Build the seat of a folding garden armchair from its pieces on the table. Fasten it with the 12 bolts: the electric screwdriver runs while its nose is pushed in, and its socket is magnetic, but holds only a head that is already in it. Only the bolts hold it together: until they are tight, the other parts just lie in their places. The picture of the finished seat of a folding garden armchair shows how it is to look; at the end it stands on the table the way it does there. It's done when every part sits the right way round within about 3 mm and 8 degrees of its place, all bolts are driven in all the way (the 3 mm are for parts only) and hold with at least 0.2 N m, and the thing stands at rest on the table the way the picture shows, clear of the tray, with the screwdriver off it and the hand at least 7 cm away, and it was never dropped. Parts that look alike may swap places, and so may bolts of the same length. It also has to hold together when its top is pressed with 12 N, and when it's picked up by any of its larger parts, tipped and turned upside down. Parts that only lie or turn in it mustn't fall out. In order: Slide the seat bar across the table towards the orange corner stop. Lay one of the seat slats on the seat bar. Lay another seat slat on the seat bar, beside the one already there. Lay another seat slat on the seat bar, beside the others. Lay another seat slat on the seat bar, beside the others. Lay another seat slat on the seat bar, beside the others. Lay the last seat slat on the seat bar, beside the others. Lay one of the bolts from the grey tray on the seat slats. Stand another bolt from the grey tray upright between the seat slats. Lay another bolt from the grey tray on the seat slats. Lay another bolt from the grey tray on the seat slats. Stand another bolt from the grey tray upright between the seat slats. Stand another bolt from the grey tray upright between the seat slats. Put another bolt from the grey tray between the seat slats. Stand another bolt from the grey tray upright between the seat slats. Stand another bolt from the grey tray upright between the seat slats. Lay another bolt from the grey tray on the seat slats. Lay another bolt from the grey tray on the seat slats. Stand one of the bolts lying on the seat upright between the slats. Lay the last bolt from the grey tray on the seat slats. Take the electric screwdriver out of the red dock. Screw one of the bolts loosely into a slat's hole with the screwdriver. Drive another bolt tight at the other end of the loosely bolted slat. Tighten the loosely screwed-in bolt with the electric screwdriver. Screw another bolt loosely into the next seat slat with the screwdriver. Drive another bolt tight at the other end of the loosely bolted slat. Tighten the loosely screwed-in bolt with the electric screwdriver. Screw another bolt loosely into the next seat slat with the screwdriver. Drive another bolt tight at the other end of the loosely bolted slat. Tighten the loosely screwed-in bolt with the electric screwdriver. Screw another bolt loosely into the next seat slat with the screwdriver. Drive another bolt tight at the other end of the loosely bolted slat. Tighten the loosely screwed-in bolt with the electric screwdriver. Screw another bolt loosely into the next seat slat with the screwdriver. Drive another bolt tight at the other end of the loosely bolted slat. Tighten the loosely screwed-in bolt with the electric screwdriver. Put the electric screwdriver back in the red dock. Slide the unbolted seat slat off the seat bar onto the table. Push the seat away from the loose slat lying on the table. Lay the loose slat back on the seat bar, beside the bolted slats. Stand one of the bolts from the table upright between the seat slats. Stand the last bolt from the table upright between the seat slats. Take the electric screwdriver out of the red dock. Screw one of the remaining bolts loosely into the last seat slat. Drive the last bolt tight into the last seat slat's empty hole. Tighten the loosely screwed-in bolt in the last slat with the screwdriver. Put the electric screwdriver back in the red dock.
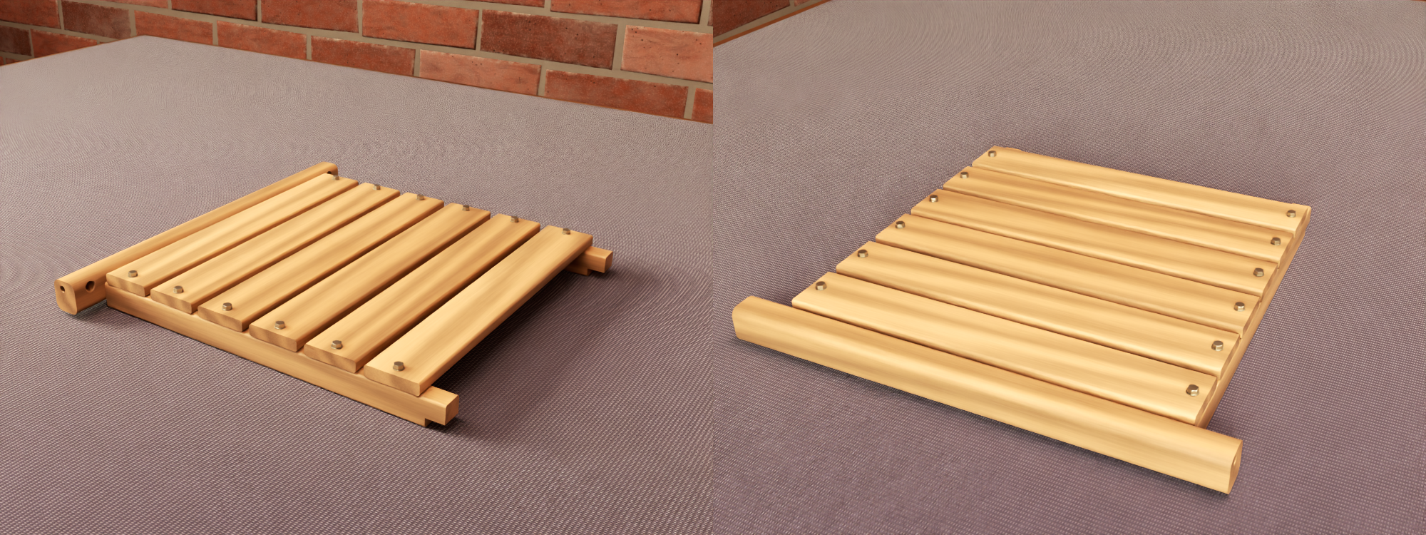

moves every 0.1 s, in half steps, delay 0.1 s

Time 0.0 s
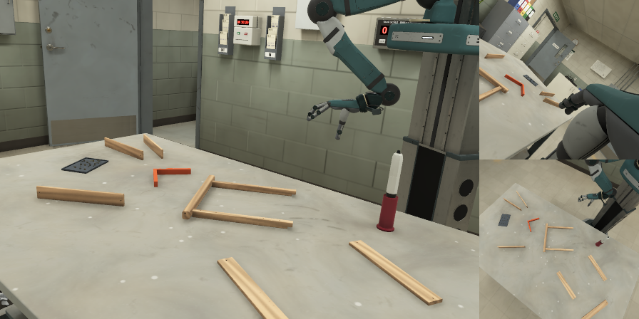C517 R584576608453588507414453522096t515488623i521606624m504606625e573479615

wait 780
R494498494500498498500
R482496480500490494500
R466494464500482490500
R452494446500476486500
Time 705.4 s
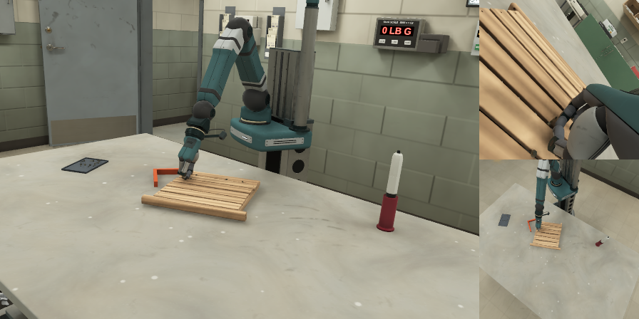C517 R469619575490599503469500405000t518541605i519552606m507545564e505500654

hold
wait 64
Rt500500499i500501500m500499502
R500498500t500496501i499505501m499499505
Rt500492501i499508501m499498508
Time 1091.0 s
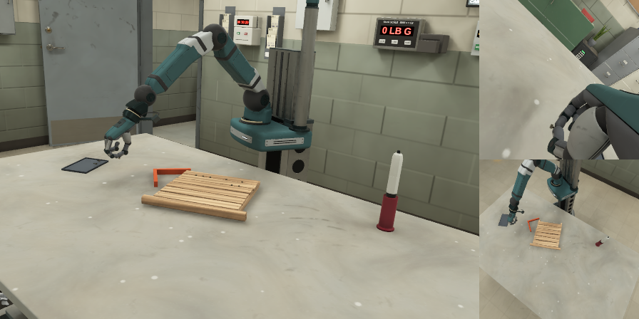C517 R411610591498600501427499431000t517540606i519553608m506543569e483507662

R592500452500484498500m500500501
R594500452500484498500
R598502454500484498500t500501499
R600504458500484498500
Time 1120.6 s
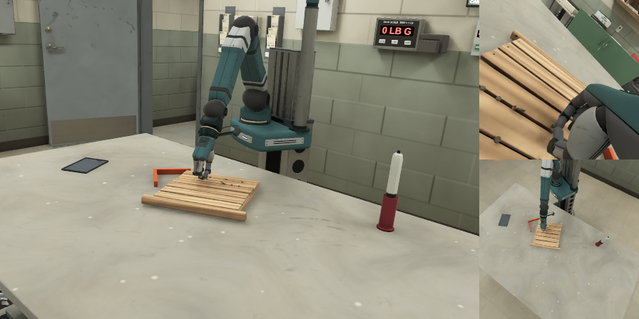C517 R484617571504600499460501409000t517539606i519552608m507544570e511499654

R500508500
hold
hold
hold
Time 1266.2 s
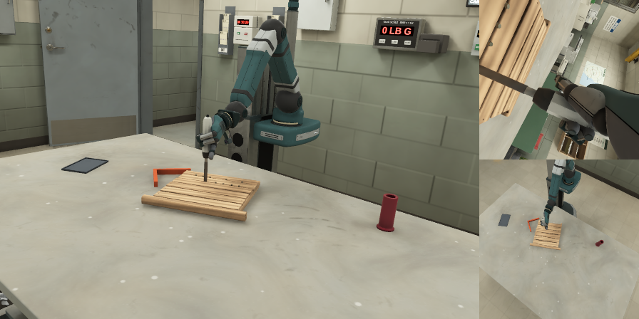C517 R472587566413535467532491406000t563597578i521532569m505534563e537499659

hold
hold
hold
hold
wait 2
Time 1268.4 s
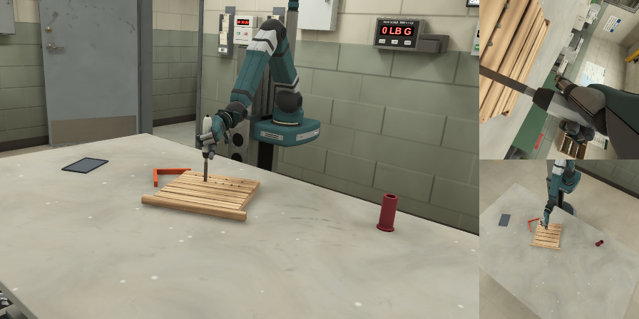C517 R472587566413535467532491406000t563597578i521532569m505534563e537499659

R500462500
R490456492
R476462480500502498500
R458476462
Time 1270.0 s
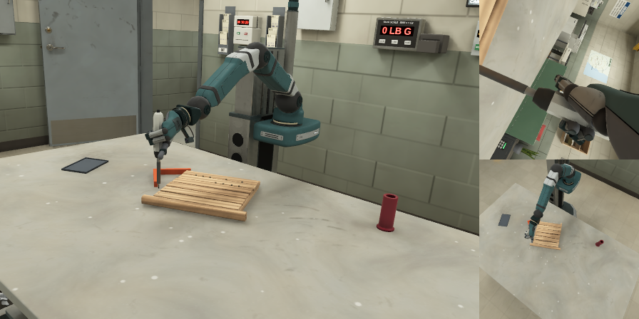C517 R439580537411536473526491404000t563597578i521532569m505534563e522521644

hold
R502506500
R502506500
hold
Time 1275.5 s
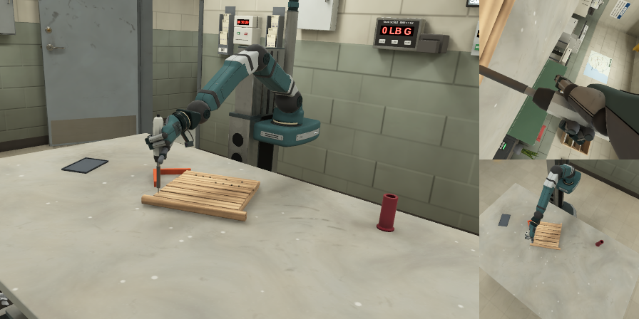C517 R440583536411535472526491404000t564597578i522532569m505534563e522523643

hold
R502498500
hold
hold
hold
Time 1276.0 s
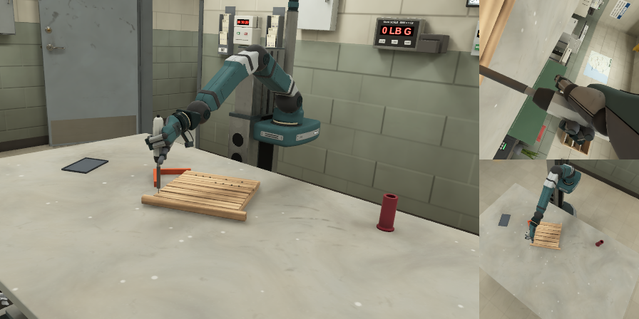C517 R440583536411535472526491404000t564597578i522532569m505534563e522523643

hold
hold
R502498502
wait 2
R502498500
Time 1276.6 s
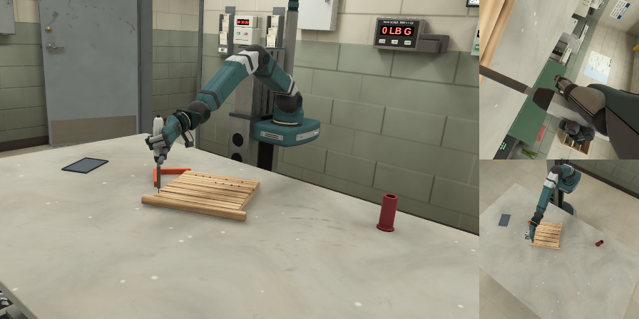C517 R440583536411535472526491404000t564597578i522532569m505534563e522523643

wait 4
R500500500
hold
R500500500
R500500500
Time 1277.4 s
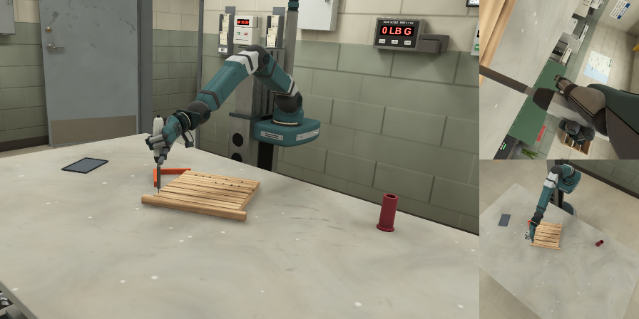C517 R440583536411535472526491404000t564597578i522532569m505534563e522523643

hold
R502502502
R502502502
hold
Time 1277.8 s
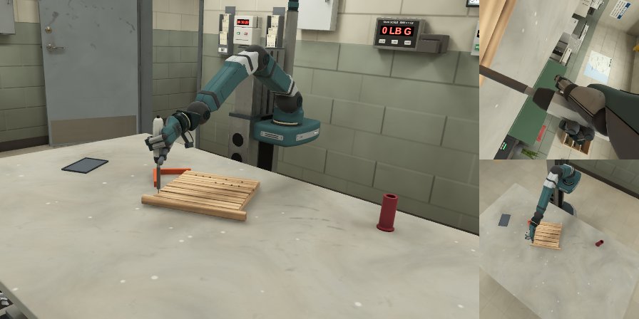C517 R440583536411535472526491404000t564597578i522532569m505534563e522523643

hold
hold
hold
hold
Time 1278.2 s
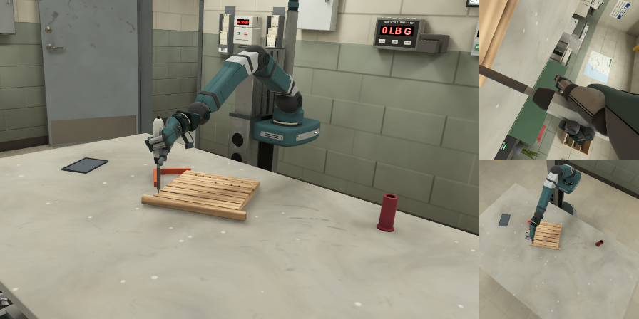C517 R440584536411535472526491404000t564597578i522532569m505534563e522523643

hold
hold
hold
hold
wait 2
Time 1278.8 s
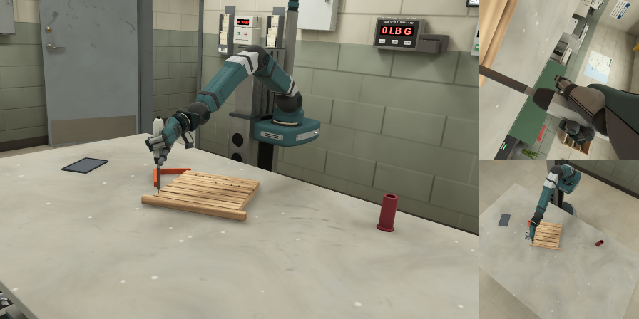C517 R440584536411535472526491404000t564597578i522532569m505534563e522523643

hold
hold
hold
hold
hold
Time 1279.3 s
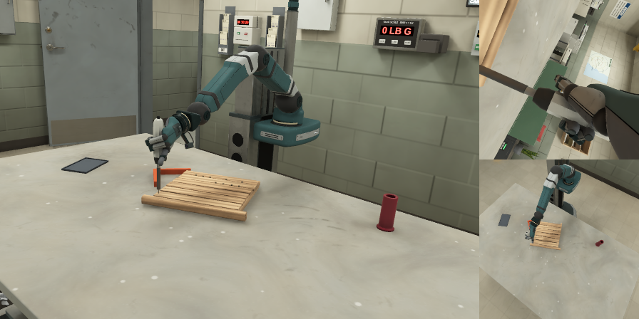C517 R440584536411535472526491404000t564597578i522532569m505534563e522523643

hold
hold
hold
hold
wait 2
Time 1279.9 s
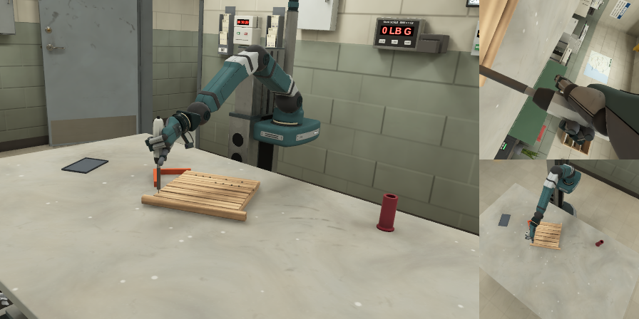C517 R440584536411535472526491404000t564597578i522532569m505534563e522523643

hold
hold
hold
hold
hold
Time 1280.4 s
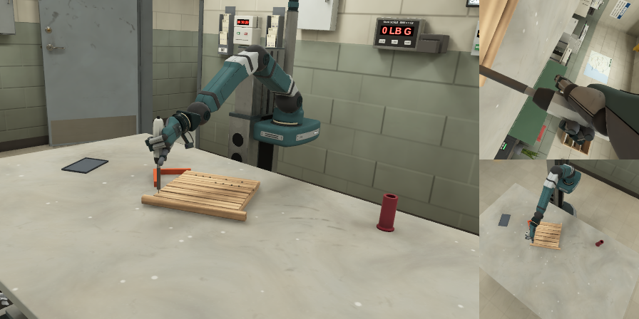C517 R440584536411535472526491404000t564597578i522532569m505534563e522523643

hold
hold
hold
hold
hold
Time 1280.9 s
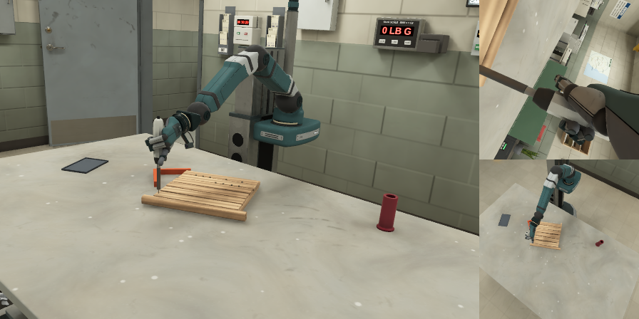C517 R440584536411535472526491404000t564597578i522532569m505534563e522523643

hold
hold
hold
hold
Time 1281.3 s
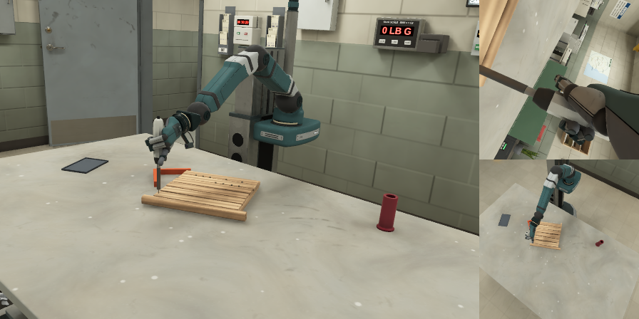C517 R440584536411535472526491404000t564597578i522532569m505534563e522523643

hold
hold
hold
hold
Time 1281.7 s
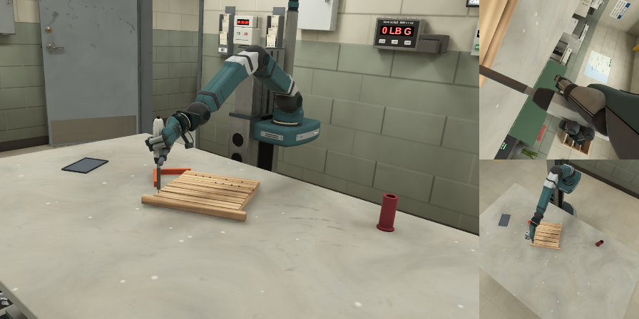C517 R440584536411535472526491404000t564597578i522532569m505534563e522523643

hold
hold
hold
hold
R502500500
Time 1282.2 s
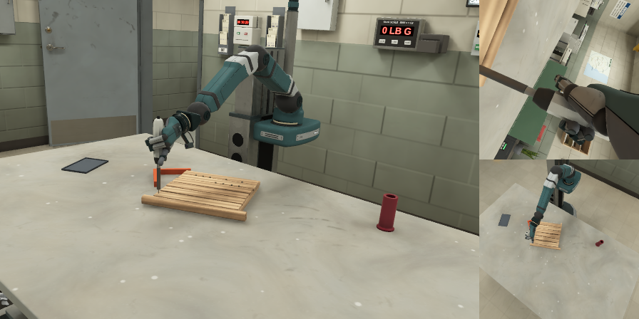C517 R440584536411535472526491404000t564597578i522532569m505534563e522523643

hold
R500500500
R500500500
hold
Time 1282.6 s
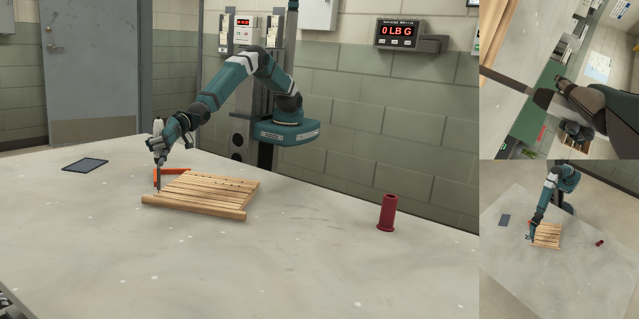C517 R440584536411535472526491404000t564597578i522532569m505534563e522523643

R500500502
R500502502
hold
R502502500
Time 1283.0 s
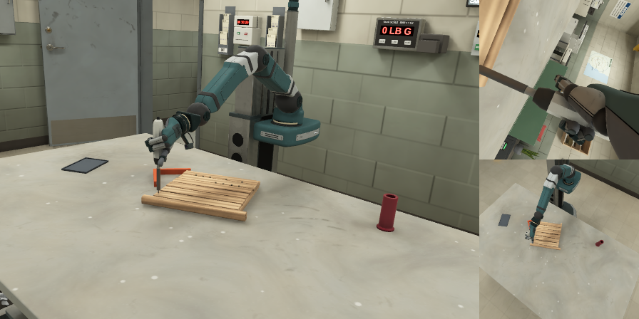C517 R439584537411535472526491404000t564597578i522532569m505534563e522523643

hold
R502502500
hold
R502502500
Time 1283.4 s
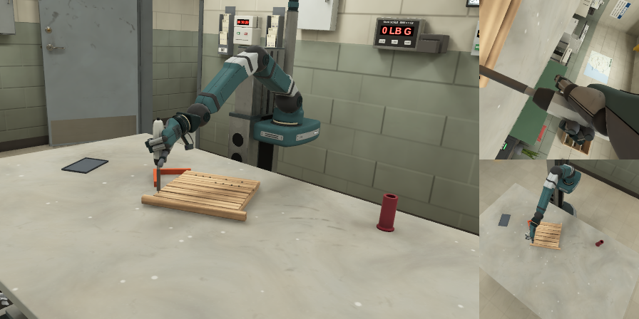C517 R440585536411535472526491404000t564597578i522532569m505534563e522524643

R500502500
hold
hold
hold
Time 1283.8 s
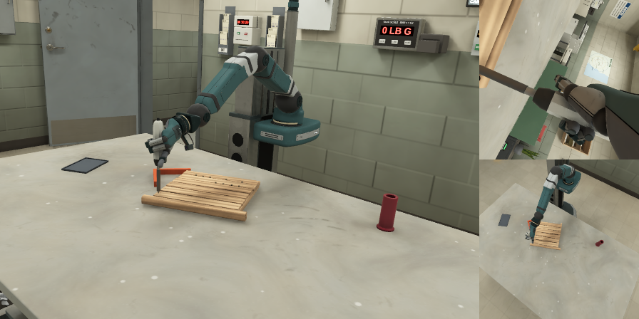C517 R440585536411536472526491404000t564597578i522532569m505534563e521524642

hold
hold
hold
hold
hold
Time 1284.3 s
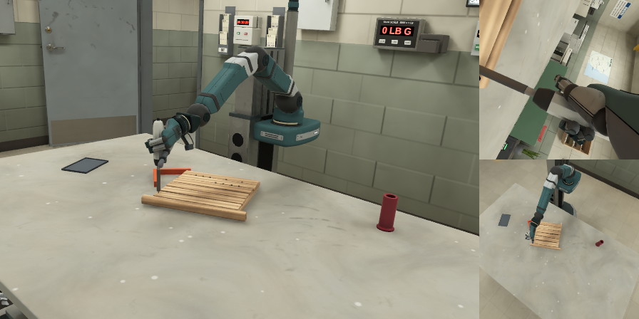C517 R440585536411536472526491404000t564597578i521532569m505534563e521524642

hold
hold
hold
hold
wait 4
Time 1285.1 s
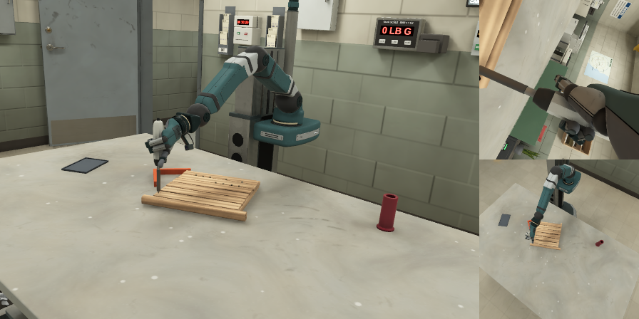C517 R440585536411536472526491404000t564597578i521532569m505534563e521524642

hold
hold
hold
hold
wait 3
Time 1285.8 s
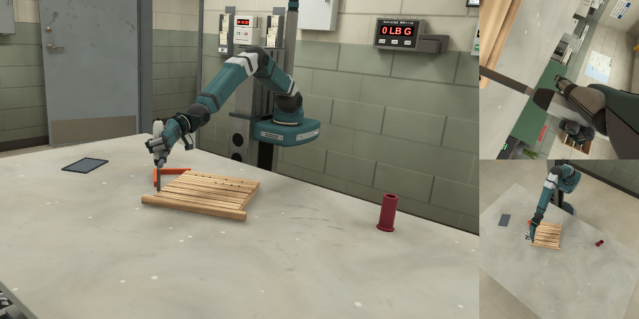C517 R440585536411536472526491404000t564597578i521532569m505534563e521524642

hold
hold
hold
hold
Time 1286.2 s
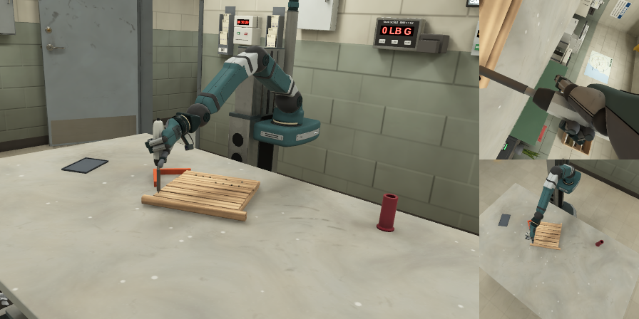C517 R440585536411536472526491404000t564597578i521532569m505534563e521524642

hold
hold
hold
hold
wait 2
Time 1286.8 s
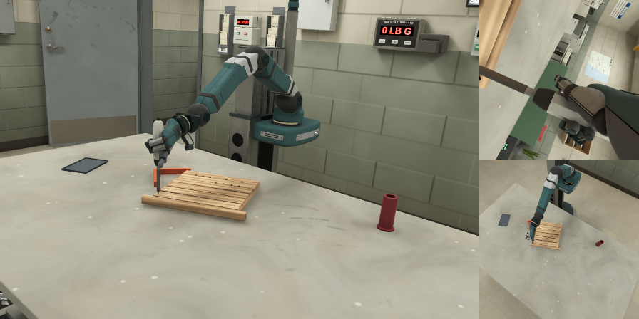C517 R440585536411536472526491404000t564597578i521532569m505534563e521524642

hold
hold
hold
hold
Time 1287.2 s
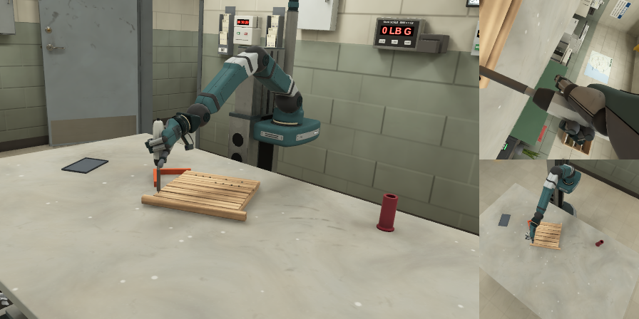C517 R440585536411536472526491404000t564597578i521532569m505534563e521524642

hold
hold
hold
hold
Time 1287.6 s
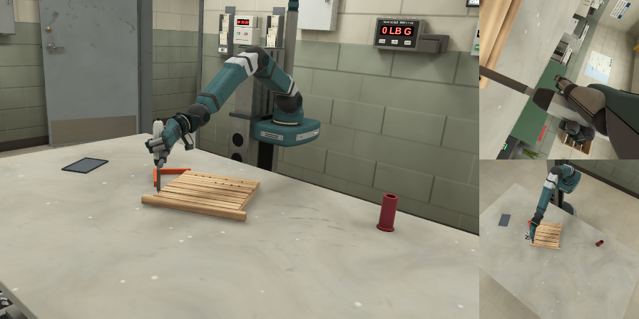C517 R440585536411536472526491404000t564597578i521532569m505534563e521524642

hold
hold
hold
hold
hold
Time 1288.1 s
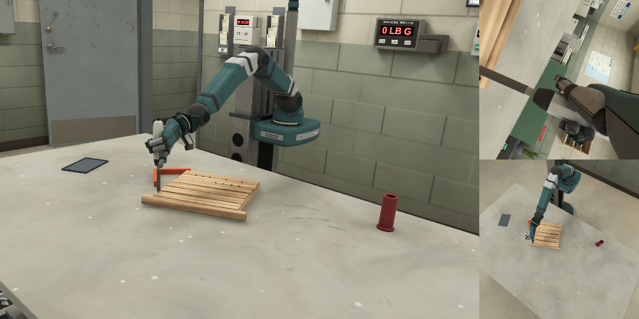C517 R440585536411536472526491404000t564597578i521532569m505534563e521524642

hold
hold
hold
hold
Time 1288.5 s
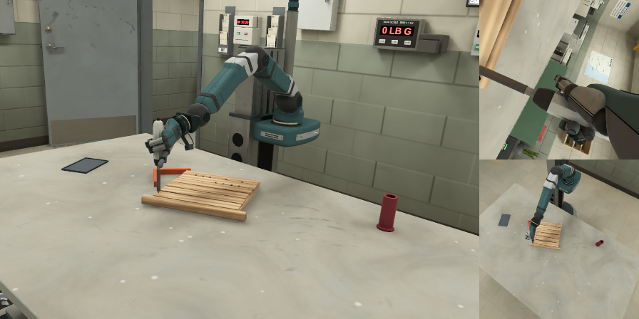C517 R440585536411536472526491404000t564597578i521532569m505534563e521524642

hold
hold
hold
hold
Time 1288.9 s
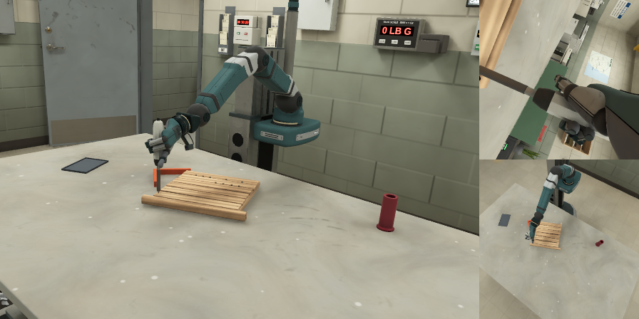C517 R440585536411536472526491404000t564597578i521532569m505534563e521524642

hold
hold
hold
hold
hold
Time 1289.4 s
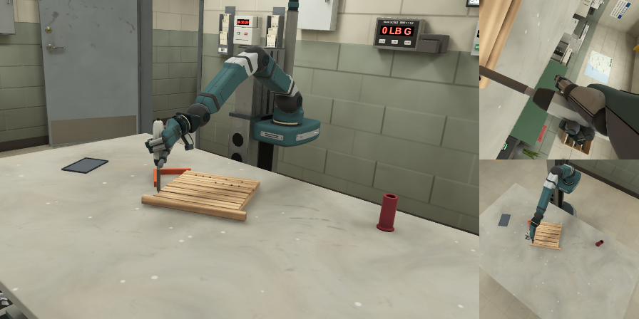C517 R440585536411536472526491404000t564597578i521532569m505534563e521524642

hold
hold
hold
hold
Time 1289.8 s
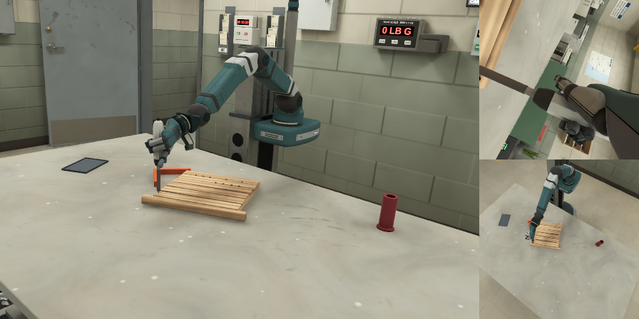C517 R440585536411536472526491404000t564597578i521532569m505534563e521524642

hold
hold
hold
hold
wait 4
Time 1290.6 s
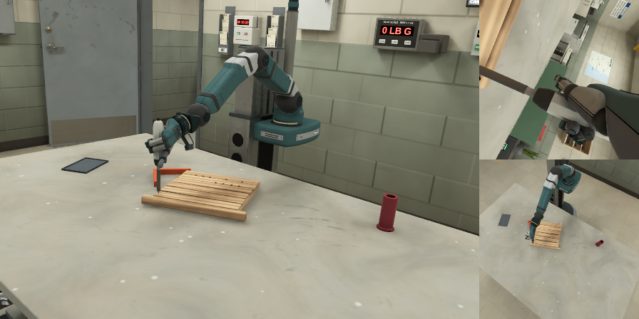C517 R440585536411536472526491404000t564597578i521532569m505534563e521524642

hold
hold
hold
hold
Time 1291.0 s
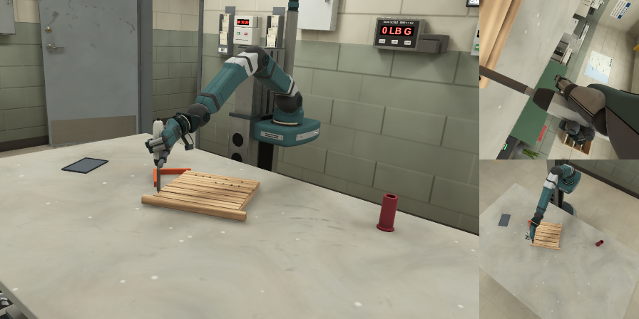C517 R440585536411536472526491404000t564597578i521532569m505534563e521524642

hold
hold
hold
hold
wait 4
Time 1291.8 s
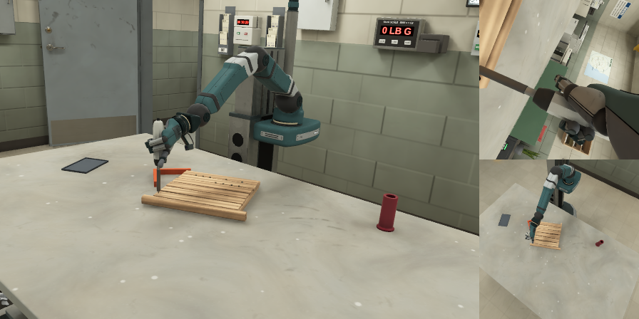C517 R440585536411536472526491404000t564597578i521532569m505534563e521524642

hold
hold
hold
hold
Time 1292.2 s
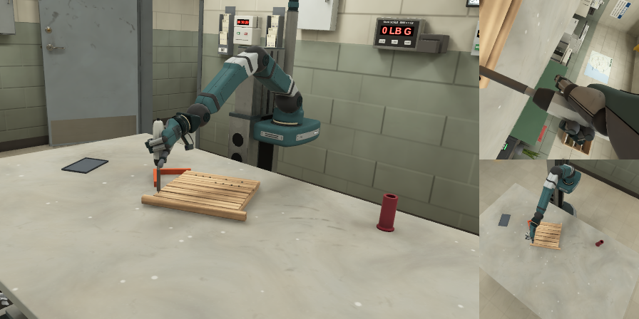C517 R440585536411536472526491404000t564597578i521532569m505534563e521524642

R500500500
R500498500
R502496500
hold
hold
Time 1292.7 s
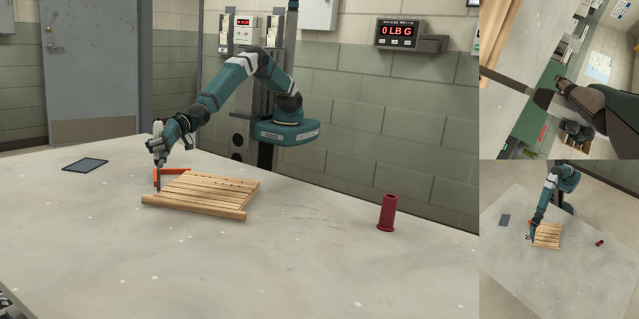C517 R440585536411536472526491404000t564597578i521532569m505534563e522524643

hold
R502498500
R502500500
hold
